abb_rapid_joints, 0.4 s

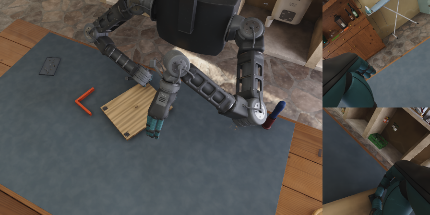R joints 18 53 -74 129 -117 102 60, 125 -207 23, -1 -1 -100, -96 -27 1, 0, tips 17 37 106, 19 57 107, 7 45 65, -11 42 57. L joints 67 23 -46 114 41 -114 57, 517 73 416, 0 0 -100, -100 0 0, 96, tips 15 12 123, 21 -106 124, 4 -106 125, -13 -107 122. Torso joints 382. Base. Camera 903 277 1172, -49 -24 -84, -44 90 0
T_ROB_R: MoveAbsJ [18.4,52.9,-74.4,129.4,-117.1,102.3,60.3], vmax, fine, tool0;
T_ROB_R: g_MoveTo 0.0;
T_ROB_R: Set_thumb [17.3,37.0,105.6];
T_ROB_R: Set_index [18.9,56.5,106.8];
T_ROB_R: Set_middle [6.7,44.6,64.8];
T_ROB_R: Set_ring [-10.6,42.4,57.1];
T_ROB_L: MoveAbsJ [66.9,23.1,-46.4,113.8,40.8,-114.3,57.4], vmax, fine, tool0;
T_ROB_L: g_MoveTo 96.0;
T_ROB_L: Set_thumb [15.1,12.0,123.1];
T_ROB_L: Set_index [21.1,-105.7,124.2];
T_ROB_L: Set_middle [4.0,-106.2,125.3];
T_ROB_L: Set_ring [-12.5,-106.9,121.5];
Set_torso [382.4];
Set_base [0.0,0.0,0.0];

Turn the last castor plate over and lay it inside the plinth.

T_ROB_R: MoveAbsJ [18.4,52.9,-74.4,129.3,-117.2,102.2,60.3], vmax, fine, tool0;
T_ROB_R: g_MoveTo 10.5;
T_ROB_R: Set_thumb [17.2,28.1,107.5];
T_ROB_R: Set_index [17.7,64.7,107.7];
T_ROB_R: Set_middle [6.7,43.2,72.8];
T_ROB_R: Set_ring [-10.6,41.0,64.1];
Set_base [0.0,0.1,0.0];
